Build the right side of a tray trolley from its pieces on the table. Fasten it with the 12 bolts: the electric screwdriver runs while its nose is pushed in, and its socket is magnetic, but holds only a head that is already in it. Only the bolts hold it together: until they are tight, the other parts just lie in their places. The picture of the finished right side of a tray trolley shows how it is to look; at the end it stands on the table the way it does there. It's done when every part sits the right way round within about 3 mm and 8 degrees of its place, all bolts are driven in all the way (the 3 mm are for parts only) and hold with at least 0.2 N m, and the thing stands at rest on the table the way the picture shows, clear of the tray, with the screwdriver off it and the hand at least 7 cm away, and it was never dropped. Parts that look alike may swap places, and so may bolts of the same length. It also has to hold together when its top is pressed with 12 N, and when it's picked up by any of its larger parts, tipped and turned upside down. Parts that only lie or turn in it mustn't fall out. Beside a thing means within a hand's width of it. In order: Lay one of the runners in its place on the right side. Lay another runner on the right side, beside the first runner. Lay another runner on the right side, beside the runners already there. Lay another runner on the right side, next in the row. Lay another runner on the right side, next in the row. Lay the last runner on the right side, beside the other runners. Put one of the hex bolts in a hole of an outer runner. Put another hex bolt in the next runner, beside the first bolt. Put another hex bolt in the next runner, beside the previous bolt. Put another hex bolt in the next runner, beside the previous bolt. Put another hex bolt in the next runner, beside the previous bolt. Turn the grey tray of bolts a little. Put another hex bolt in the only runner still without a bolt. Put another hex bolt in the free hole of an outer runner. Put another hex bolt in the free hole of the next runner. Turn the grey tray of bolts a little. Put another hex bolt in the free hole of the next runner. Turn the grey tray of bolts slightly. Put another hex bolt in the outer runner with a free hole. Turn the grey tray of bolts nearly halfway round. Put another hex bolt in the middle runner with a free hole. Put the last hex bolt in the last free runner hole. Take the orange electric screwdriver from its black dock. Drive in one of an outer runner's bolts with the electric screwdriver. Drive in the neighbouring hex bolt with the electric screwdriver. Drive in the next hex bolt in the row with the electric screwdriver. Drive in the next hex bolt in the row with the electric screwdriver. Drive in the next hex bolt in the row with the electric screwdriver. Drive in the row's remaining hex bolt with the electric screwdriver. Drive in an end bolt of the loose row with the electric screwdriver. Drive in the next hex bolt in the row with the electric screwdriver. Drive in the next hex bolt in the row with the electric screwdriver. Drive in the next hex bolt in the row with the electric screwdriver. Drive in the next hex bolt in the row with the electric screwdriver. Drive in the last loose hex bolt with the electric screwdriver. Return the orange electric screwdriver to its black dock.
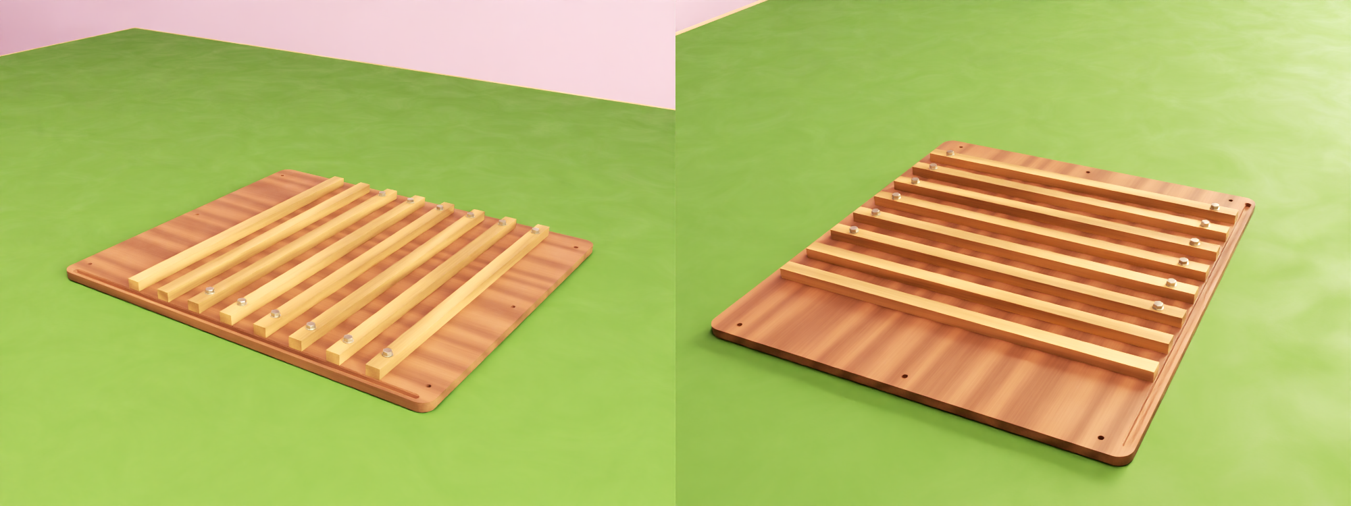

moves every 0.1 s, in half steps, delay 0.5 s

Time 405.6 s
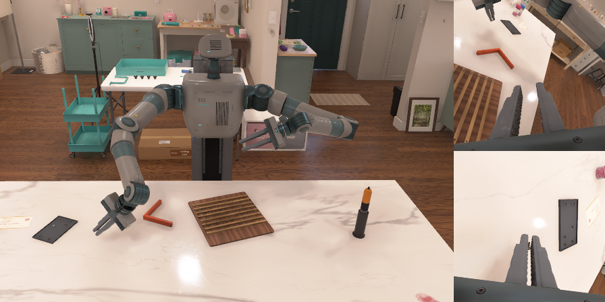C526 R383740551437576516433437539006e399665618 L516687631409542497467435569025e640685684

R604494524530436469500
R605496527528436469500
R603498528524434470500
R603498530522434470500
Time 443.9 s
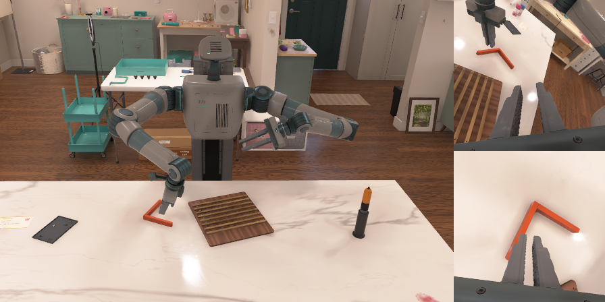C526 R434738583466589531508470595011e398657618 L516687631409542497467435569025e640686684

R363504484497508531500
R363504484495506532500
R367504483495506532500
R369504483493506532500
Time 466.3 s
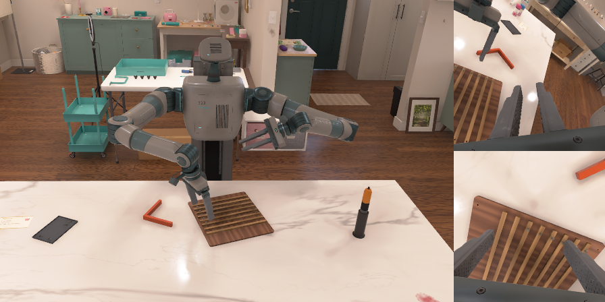C526 R476733578521597510443503582118e394665619 L516687631409542497467435569025e640687683

R373492475495484505500
R374492477495484505500e452492525
R373488482495484505500 Le498500498
R371486484495486505500
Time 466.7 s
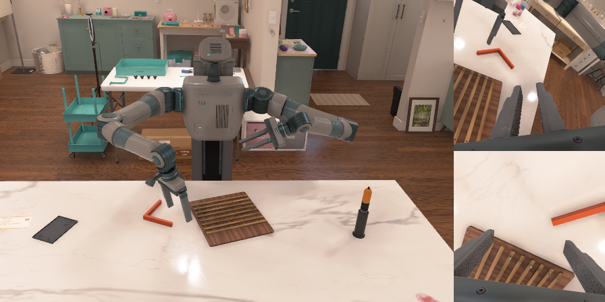C526 R454731570517598508435505576118e383663623 L516687631409542497467435569025e640687683

R370488487495486505500
R372488486495486505500
R373492490495484505500
R371494492495484505500
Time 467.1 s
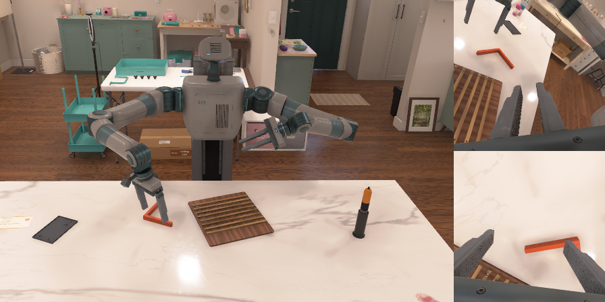C526 R431729565514599507428505569118e372663628 L516687631409542497467435569025e640687684

R370496497495484505500
R369496499495484505500
R369496503495484505500
R370496505497486505500
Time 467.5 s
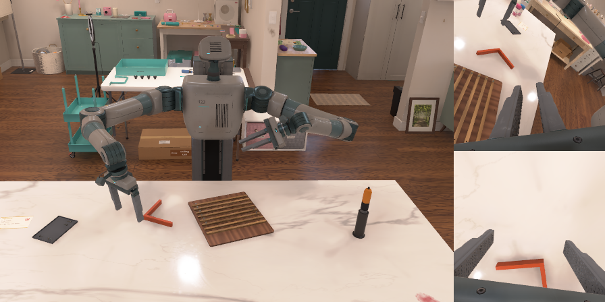C526 R407728562511599505421505562118e363662634 L516687631409542497467435569025e640687684

R371498509497486507500e477494524
R371498511495486507500
R372496515495486507500
R375496518497484505500
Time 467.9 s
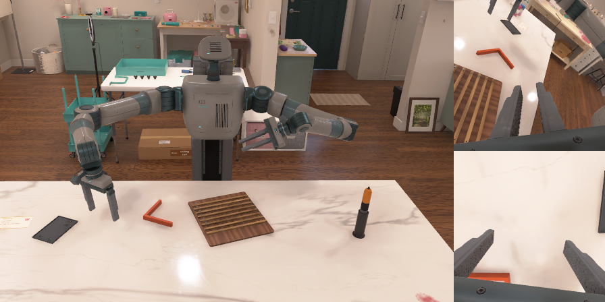C526 R383727561508600504415505553118e356662640 L516687631409542497467435569025e640687684

R381496519497486505500
R397496517497488505500
R417496513497490505500
R441496509
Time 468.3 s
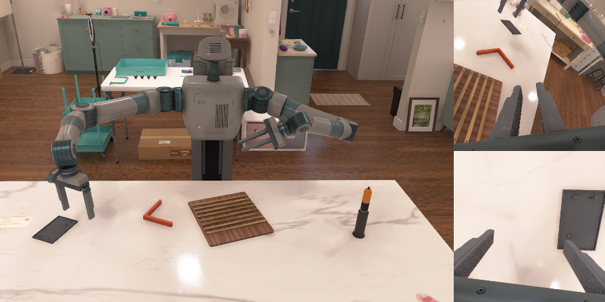C526 R360727562504600502411503545118e350661645 L516687631409542497467435569025e640687683

R464496506499496504500
R482498504
hold
hold
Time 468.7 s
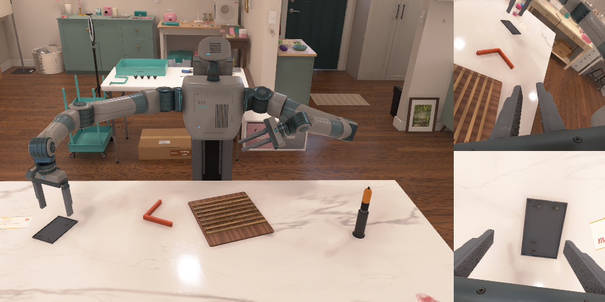C526 R339727565502600501407502537118e346662649 L516687631409542497467435569025e640687683

hold
hold
hold
hold
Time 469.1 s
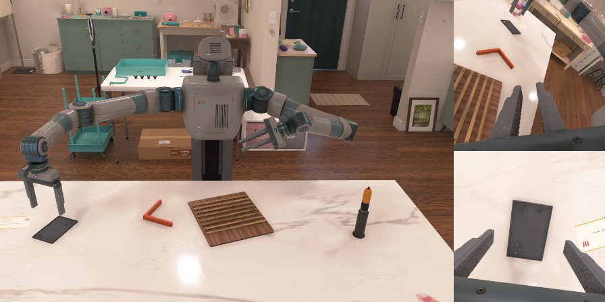C526 R332727565500600500406500534118e345662649 L516687631409542497467435569025e640687683

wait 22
R503506503
R506520507
R507544511
R506568517
R506580517
R507580515
R507566511
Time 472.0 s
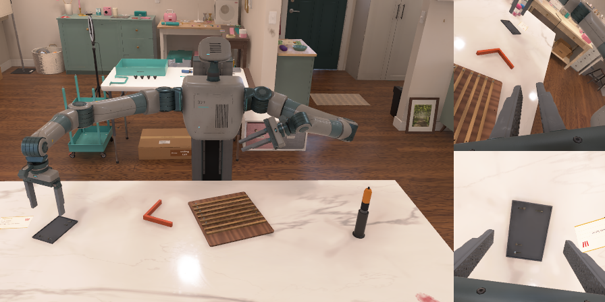C526 R332728565500600500406500534118e345662650 L516687631409542497467435569025e640687683

R504550507
R501536504
R501528504
R500520502
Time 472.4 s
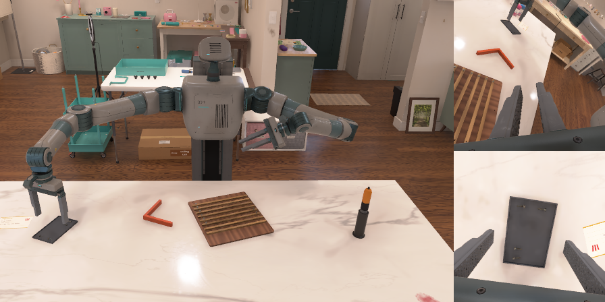C526 R333740568500600500406500534118e343667652 L516687631409542497467435569025e640687683

R502514502
hold
hold
R500498502
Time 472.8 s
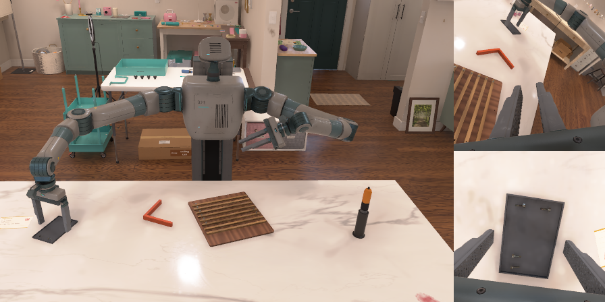C526 R334750569500600500406500534118e342672653 L516687631409542497467435569025e640687683

R500498502500500500460
R500498502500500500460
R500498502500500500460
R502496502500500500490
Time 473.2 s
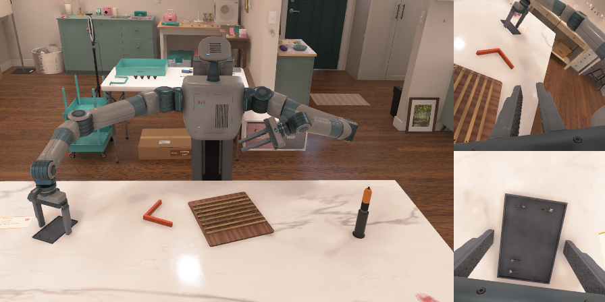C526 R334752569500600500406500534118e342673653 L516687631409542497467435569025e640687683

R502496502500500500490
R502496502500500500490
hold
hold
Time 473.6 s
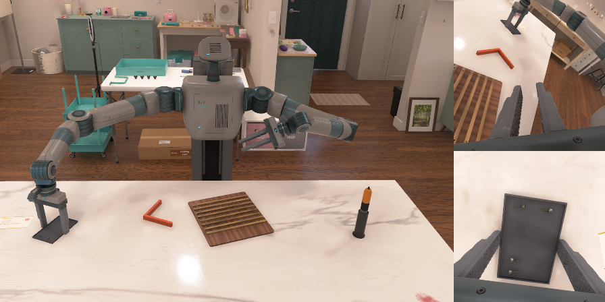C526 R334752569500600500406500534096e342673653 L516687631409542497467435569025e640687683

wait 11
R500496502
hold
R500494502
R500492502
hold
R500490502500502500500
R502488502500506500500
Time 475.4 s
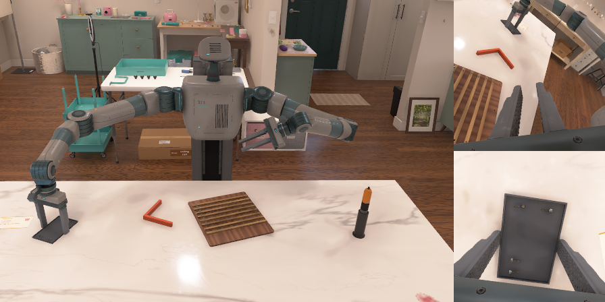C526 R334752569500600500406500534096e343673652 L516687631409542497467435569025e640687683

R502486502500512500500
R503486503498516500500
R501488504498524500500
R501490504500530500500
R500490502500536500500
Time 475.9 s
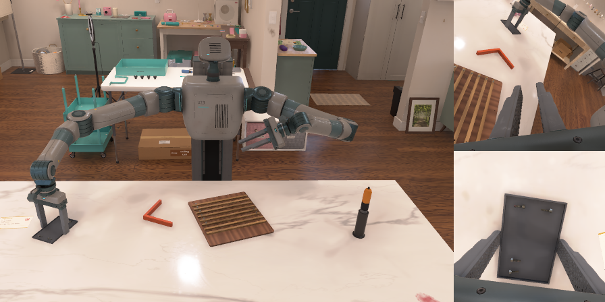C526 R334752569500600500406500535096e343673652 L516687631409542497467435569025e640687683

R502484502500538500500
R503484503500538500500e505492495
R503486503500534500500
R503492503500528500500
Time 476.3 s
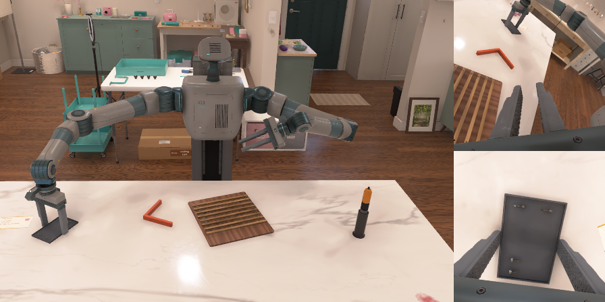C526 R334752569500600500411500546096e342673653 L516687631409542497467435569025e640687683

R503494503500522500500
R502494502500516500500
R502494502500510500500
R502494502500506500500
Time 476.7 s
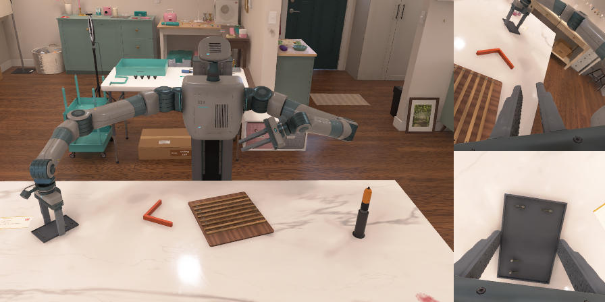C526 R334751569500600500425500566096e342673653 L516687631409542497467435569025e640687684

R501494504
R501494504
R501494504
R502494502
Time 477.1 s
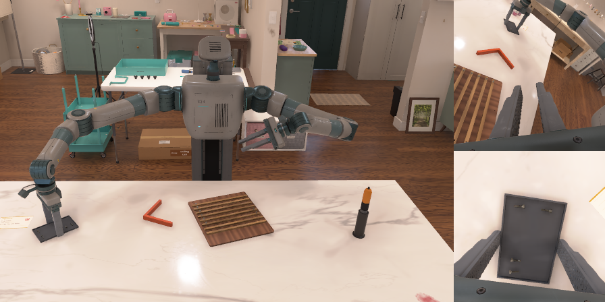C526 R334752569500600500434500575096e342672653 L516687631409542497467435569025e640686684

R502494502
hold
hold
hold
